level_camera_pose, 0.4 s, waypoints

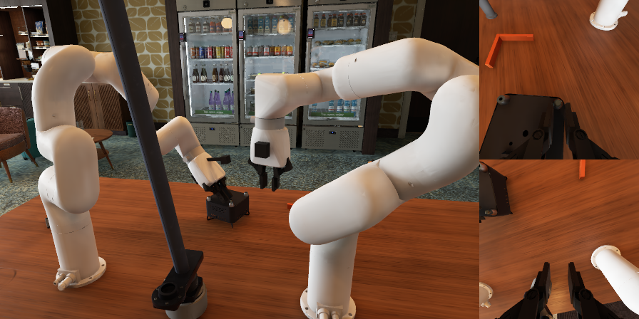R 74 343 808, 0 100 0, 86 0 -50, 26. L -64 462 978, 59 73 -35, -48 -3 -88, 16. Camera 582, -1 33 94, 100 2 0
R519586452500600500586500450026 L484615494559573465452497412016

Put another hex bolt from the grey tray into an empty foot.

R519586452500600500587500451026 L472610497557577473465493407015
